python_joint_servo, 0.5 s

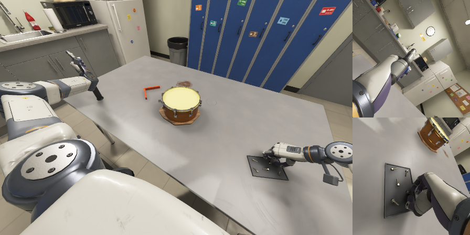R joints 66 53 -80 87 109 -58 -62, 544 -219 9, 1 0 -100, 12 99 0, 5, tips 17 33 106, 18 61 108, 6 44 74, -9 40 66, -21 39 60. L joints 78 87 -105 57 -25 -47 -135, 455 926 273, 85 50 14, 52 -85 -9, 0, tips 66 -95 80, 22 -51 83, 5 -50 81, -12 -47 78, -29 -50 77. Torso joints 612. Base. Head 32 48. Camera 117 43 562, 57 36 -74, 54 -84 0
right.servo_j([1.157, 0.922, -1.404, 1.514, 1.896, -1.011, -1.075])
right.gripper.move(0.005)
right.move_thumb(0.017, 0.033, 0.106)
right.move_index(0.018, 0.061, 0.108)
right.move_middle(0.006, 0.044, 0.074)
right.move_ring(-0.009, 0.040, 0.066)
right.move_little(-0.021, 0.039, 0.060)
left.servo_j([1.361, 1.521, -1.827, 0.997, -0.431, -0.818, -2.362])
left.gripper.move(0.000)
left.move_thumb(0.066, -0.095, 0.080)
left.move_index(0.022, -0.051, 0.083)
left.move_middle(0.005, -0.050, 0.081)
left.move_ring(-0.012, -0.047, 0.078)
left.move_little(-0.029, -0.050, 0.077)
torso.move(0.612)
base.move(0.000, 0.000, 0.000)
head.move(0.566, 0.831)

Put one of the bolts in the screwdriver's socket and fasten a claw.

right.servo_j([1.156, 0.923, -1.403, 1.514, 1.897, -1.011, -1.076])
right.move_index(0.018, 0.062, 0.108)
right.move_middle(0.006, 0.043, 0.075)
right.move_ring(-0.010, 0.040, 0.066)
left.servo_j([1.427, 1.574, -1.742, 1.057, -0.407, -0.772, -2.524])
left.move_thumb(0.064, -0.096, 0.080)
left.move_index(0.022, -0.049, 0.079)
left.move_middle(0.005, -0.049, 0.077)
left.move_ring(-0.012, -0.046, 0.074)
left.move_little(-0.029, -0.050, 0.076)
